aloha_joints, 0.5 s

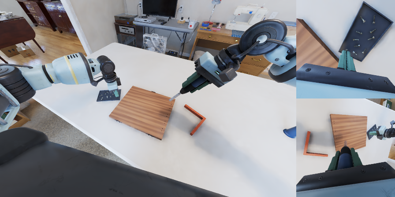R joints 125 37 -84 99 -71 72 -118, 519 -68 993, 0 50 -87, 0 87 50, 32. L joints 112 49 -94 86 86 -79 -19, 567 317 795, 0 -2 -100, 84 54 -1, 2. Torso joints 365. Base. Head 14 50. Camera 204 19 1262, 62 16 -77, 24 -97 0
[1.958, 0.853, -1.643, 1.508, 1.502, -1.379, -0.340, 0.02, 2.188, 0.646, -1.464, 1.735, -1.232, 1.255, -2.057, 0.29, 0.365, 0.000, 0.000, 0.000, 0.247, 0.874]

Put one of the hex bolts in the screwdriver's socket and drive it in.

[1.914, 0.829, -1.543, 1.635, 1.671, -1.258, 0.596, 0.00, 2.188, 0.646, -1.464, 1.735, -1.231, 1.255, -2.058, 0.00, 0.365, 0.000, 0.000, 0.000, 0.249, 0.874]
